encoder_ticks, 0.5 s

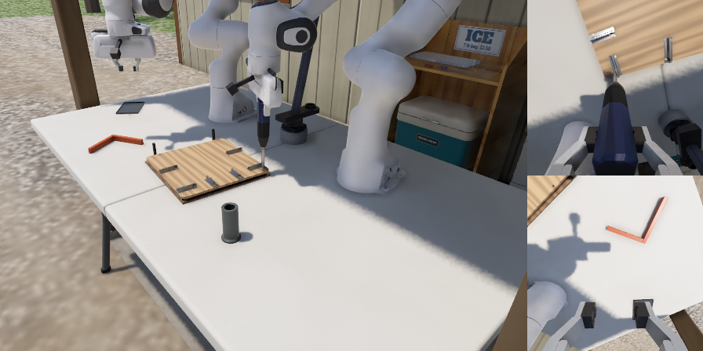R joints -140 31 138 153 -25 54 -32, 442 -370 266, 0 1 -100, 77 -64 0, 40. L joints 25 -39 31 171 26 47 10, 253 130 211, 1 -1 -100, -38 -93 0, 33. Camera 945 966 587, -56 -67 -48, -77 64 0
450,2406,3623,3792,1762,2663,1680,40,2332,1606,2400,3988,2347,2580,2156,33

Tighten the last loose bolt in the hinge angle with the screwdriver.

450,2406,3623,3792,1762,2663,1680,40,2330,1613,2400,3987,2349,2579,2158,0
